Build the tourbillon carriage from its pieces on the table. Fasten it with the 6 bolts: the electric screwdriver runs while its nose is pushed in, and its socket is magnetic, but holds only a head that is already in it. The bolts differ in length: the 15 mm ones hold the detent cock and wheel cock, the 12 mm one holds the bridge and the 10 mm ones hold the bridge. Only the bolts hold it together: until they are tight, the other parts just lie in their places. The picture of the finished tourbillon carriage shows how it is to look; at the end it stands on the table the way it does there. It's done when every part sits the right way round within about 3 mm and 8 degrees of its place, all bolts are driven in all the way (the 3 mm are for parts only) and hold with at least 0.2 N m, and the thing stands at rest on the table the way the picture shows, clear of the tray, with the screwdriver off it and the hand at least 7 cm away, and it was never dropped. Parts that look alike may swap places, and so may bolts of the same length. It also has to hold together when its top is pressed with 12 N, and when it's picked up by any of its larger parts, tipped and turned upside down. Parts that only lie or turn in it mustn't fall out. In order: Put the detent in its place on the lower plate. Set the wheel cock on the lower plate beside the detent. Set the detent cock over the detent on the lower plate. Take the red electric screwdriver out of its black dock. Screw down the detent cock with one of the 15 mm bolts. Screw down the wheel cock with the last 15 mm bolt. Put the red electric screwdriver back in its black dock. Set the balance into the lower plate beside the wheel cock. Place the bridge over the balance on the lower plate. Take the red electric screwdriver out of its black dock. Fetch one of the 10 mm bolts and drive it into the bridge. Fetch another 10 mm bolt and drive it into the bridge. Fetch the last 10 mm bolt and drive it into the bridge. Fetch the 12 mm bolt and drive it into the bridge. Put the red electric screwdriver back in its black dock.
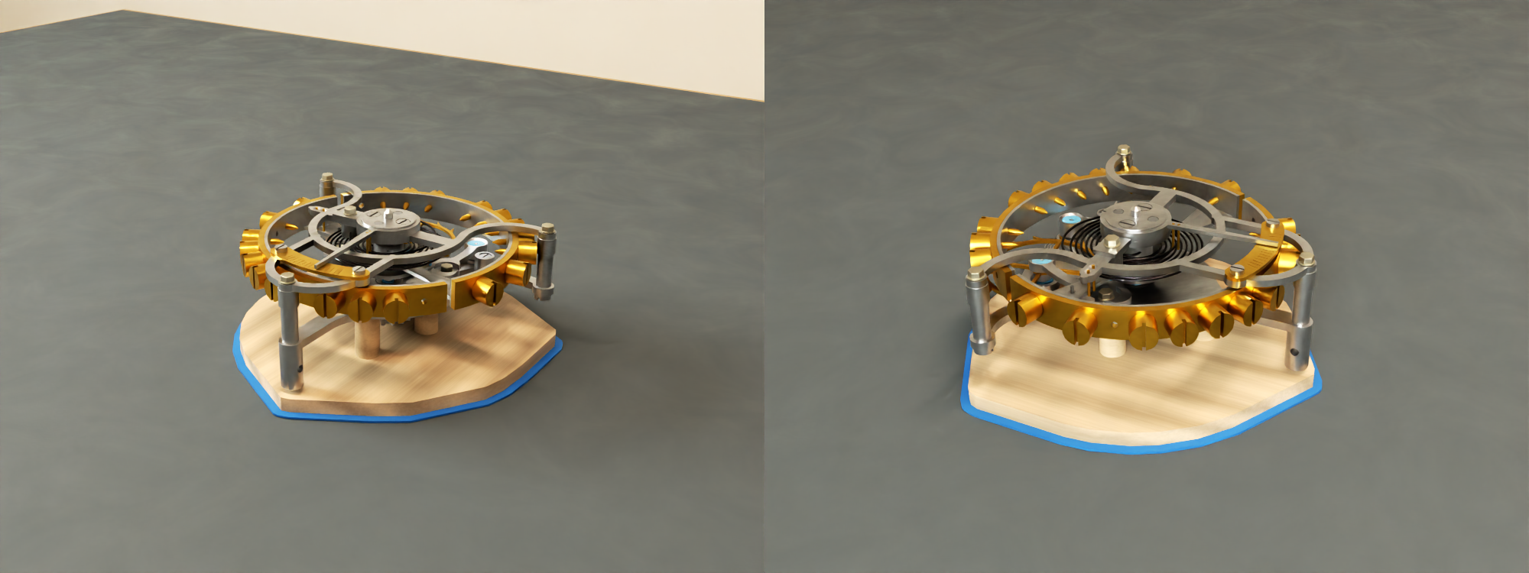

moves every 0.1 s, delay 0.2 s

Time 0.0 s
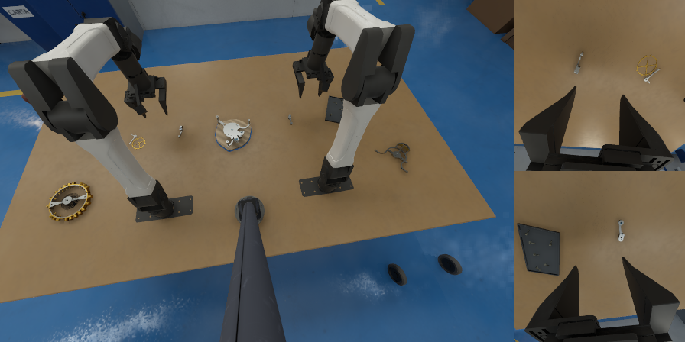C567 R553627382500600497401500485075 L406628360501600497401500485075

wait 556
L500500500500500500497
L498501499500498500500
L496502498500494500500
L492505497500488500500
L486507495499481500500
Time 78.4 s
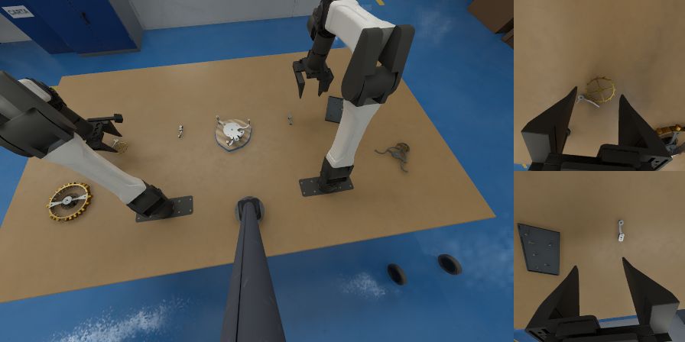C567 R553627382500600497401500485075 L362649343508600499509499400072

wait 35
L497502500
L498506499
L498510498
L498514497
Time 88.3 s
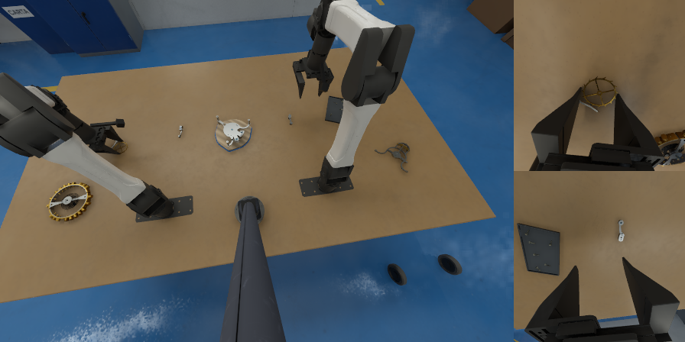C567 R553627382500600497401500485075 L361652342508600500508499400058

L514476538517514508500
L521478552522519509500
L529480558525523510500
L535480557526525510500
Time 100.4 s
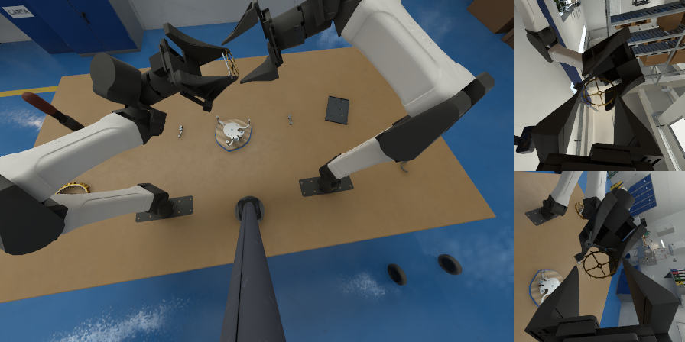C567 R488562339409540488459415533064 L487563339594468510479465591058

hold
R499501500500500500495
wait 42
L500500499500501500514
R499501501 L500500499500501500512
hold
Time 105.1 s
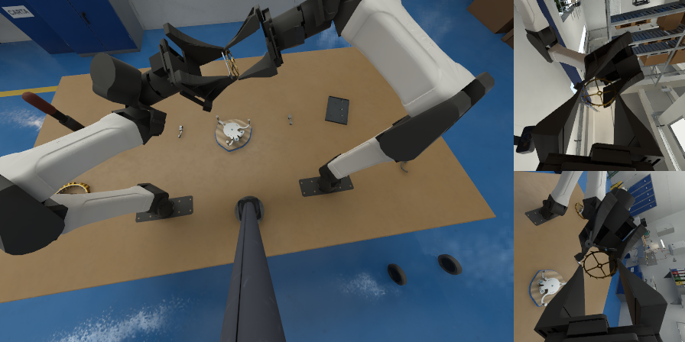C567 R488562338409540487459415533058 L487563340594468510478465591071

hold
L499500500500500500500
L491501506500497500500
L481502511501495500500
L470504512501493500500
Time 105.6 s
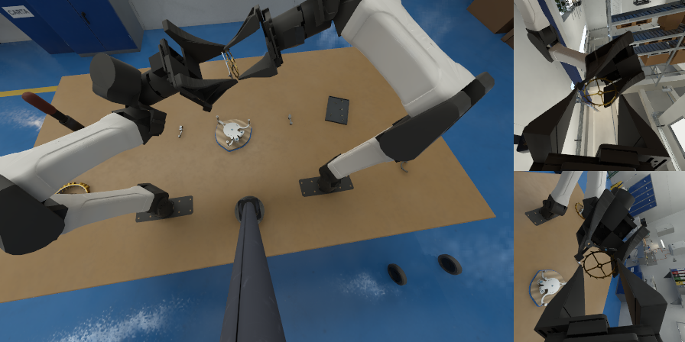C567 R488562338409540487459415533058 L487563340594468510478465591070

L464505509500494500500
R501502502500500499500 L461507509498494500500
R502504504499501497500 L461509513496493500500
R500512508497503493500 L461511521492490499500
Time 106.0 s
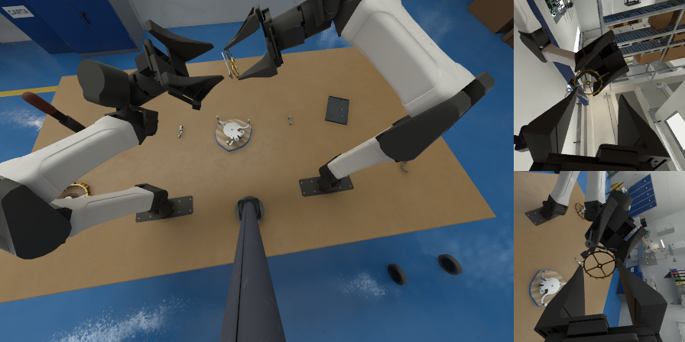C567 R488562339409540488458415534058 L475565345593468518471466589070

R496521514495505489500 L463512531487487498500
R491536520493508483500 L465517543481484497500
R487549523491510478500 L466521552477481497500
R486559523490511473500 L465525555474478497500
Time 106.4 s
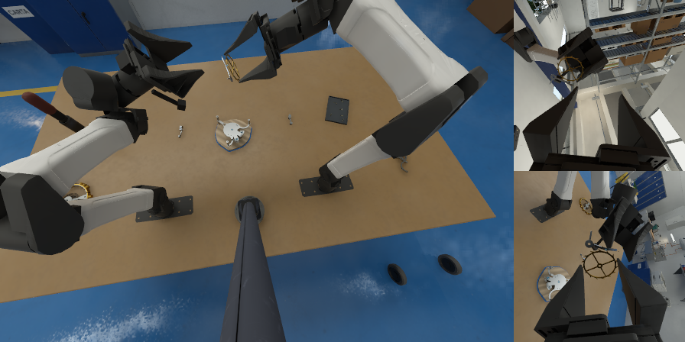C567 R487569342414550490451423540058 L463569355588470536457478588070

R487564520491510471500 L464528551473477498500
R490566517492510470500 L463534545473477500500
R492568514494509468500 L462539541473478501500
R496569512495508467500 L463544534472479503500
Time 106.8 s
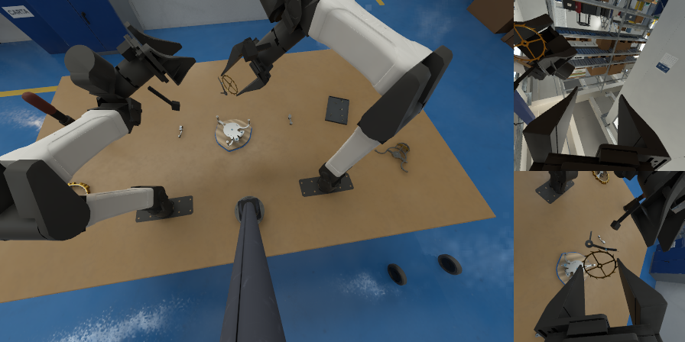C567 R482590350434574493435447555058 L451579372574485565435506576070

R501569510497507466500 L463547526472480505500
R507570508499507465500 L464549516471481507500
R512569506500506465500 L464550507470482508500
R514565504501504468500 L465551497469484509500
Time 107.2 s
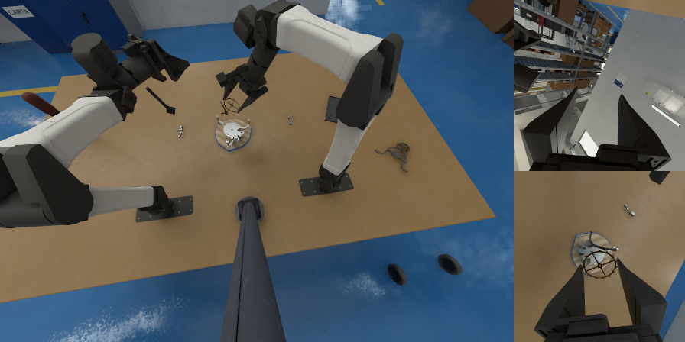C567 R482614354467594494425478563058 L438595382556513582418524552070

R513558503502502473500 L466551488468486510500
R510548501502501481500 L467549479468488512500
R507540499501500488500 L468546471467490513500
R505529498500500493500 L471540462467492514500
